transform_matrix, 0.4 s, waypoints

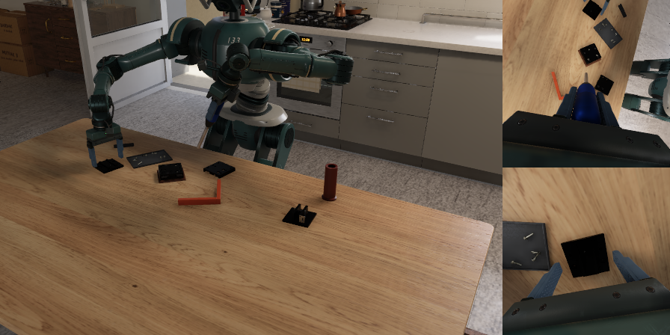R 487 -245 792, 0 0 -100, 98 -21 0, 95. L 420 193 1034, -1 -46 -89, -99 -14 8, 35. Base. Camera 1525 1064 1551, -74 -49 -45, -55 83 0
right matrix: 0.214 0.977 0.001 0.487 0.977 -0.214 -0.002 -0.245 -0.002 0.002 -1.000 0.792; gripper: 0.095
left matrix: 0.162 -0.987 -0.010 0.420 -0.874 -0.139 -0.465 0.193 0.457 0.084 -0.885 1.034; gripper: 0.035
base: 0.000 0.000 0.000

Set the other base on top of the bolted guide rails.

right matrix: 0.218 0.976 -0.002 0.487 0.976 -0.218 0.004 -0.246 0.003 -0.003 -1.000 0.774
left matrix: 0.162 -0.987 -0.009 0.420 -0.874 -0.139 -0.466 0.193 0.458 0.083 -0.885 1.034; gripper: 0.000
